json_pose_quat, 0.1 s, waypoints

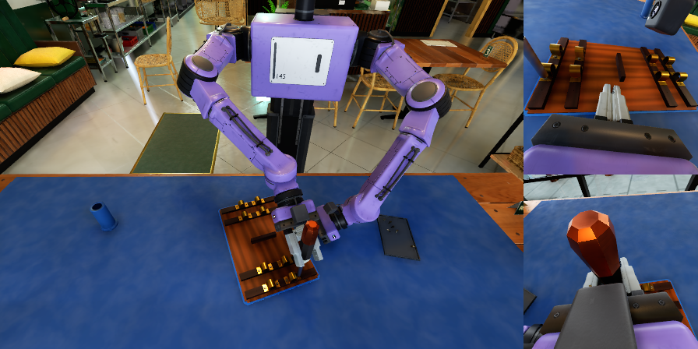R 707 32 133, 78 36 -50, 42 -91 0, 35. L 580 13 21, 23 -86 -46, -97 -26 0, 5. Base. Camera 989 -58 634, -74 -5 -68, -9 100 2
{"right": {"position": [0.707, 0.032, 0.133], "rotation": [0.105, -0.847, -0.187, -0.487], "gripper": 0.035}, "left": {"position": [0.580, 0.013, 0.021], "rotation": [0.317, 0.677, -0.520, 0.414], "gripper": 0.005}, "base": [0.000, 0.000, 0.000]}

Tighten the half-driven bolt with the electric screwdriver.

{"right": {"position": [0.707, 0.032, 0.127], "gripper": 0.026}, "left": {"position": [0.579, 0.013, 0.018], "rotation": [0.316, 0.678, -0.520, 0.412], "gripper": 0.007}}
